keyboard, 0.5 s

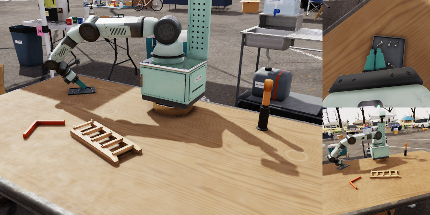R -450 594 1666, 57 75 33, 50 0 -87, 6. Camera 616, 0 40 92, 100 0 0

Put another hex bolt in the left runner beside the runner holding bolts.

> d4 r39 s30 k2 q5 j3 x6
